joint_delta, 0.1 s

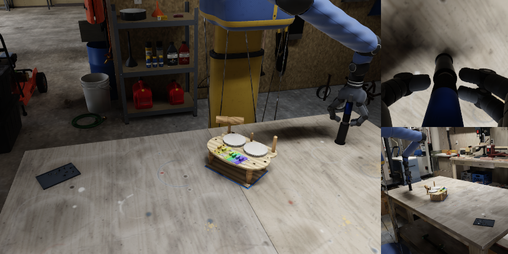R joints 79 -9 -118 87 -62 -11 141, 567 270 107, 2 1 -100, 71 71 2, 39, tips 0 -32 159, 15 30 160, -15 30 160. Torso joints 936. Base. Camera 1607 -702 793, -84 20 -50, 23 97 0

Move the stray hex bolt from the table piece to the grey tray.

R509503510513489502509506t500496500i500504500m500503500 B500500500
